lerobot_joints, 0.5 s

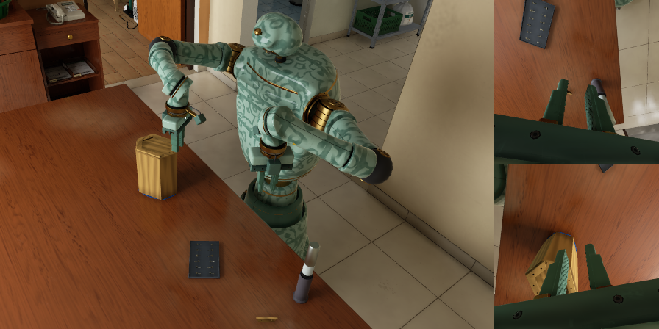R joints 117 11 -92 83 -112 114 -86, 496 -5 300, 0 0 -100, 86 51 0, 24. L joints 116 66 -80 111 -130 142 -126, 430 331 342, 0 0 -100, -87 49 0, 24. Torso joints 278. Base. Camera 1109 949 1133, -55 -56 -62, -76 64 9
{"right_j1.pos": 116.6, "right_j2.pos": 10.5, "right_j3.pos": -91.9, "right_j4.pos": 83.1, "right_j5.pos": -111.9, "right_j6.pos": 114.1, "right_j7.pos": -85.8, "right_grip.pos": 21, "left_j1.pos": 116.1, "left_j2.pos": 65.6, "left_j3.pos": -80.4, "left_j4.pos": 110.8, "left_j5.pos": -129.9, "left_j6.pos": 141.9, "left_j7.pos": -126.3, "left_grip.pos": 22, "t1.pos": 277.7, "forward.pos": 0.0, "left.pos": 0.0, "turn_left.pos": 0.0}

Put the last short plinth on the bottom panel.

{"right_j1.pos": 116.6, "right_j2.pos": 10.5, "right_j3.pos": -91.9, "right_j4.pos": 83.0, "right_j5.pos": -111.9, "right_j6.pos": 114.1, "right_j7.pos": -85.9, "right_grip.pos": 21, "left_j1.pos": 116.1, "left_j2.pos": 65.6, "left_j3.pos": -80.4, "left_j4.pos": 110.7, "left_j5.pos": -129.9, "left_j6.pos": 141.9, "left_j7.pos": -126.3, "left_grip.pos": 22, "t1.pos": 277.7, "forward.pos": 9.5, "left.pos": 129.8, "turn_left.pos": 3.1}
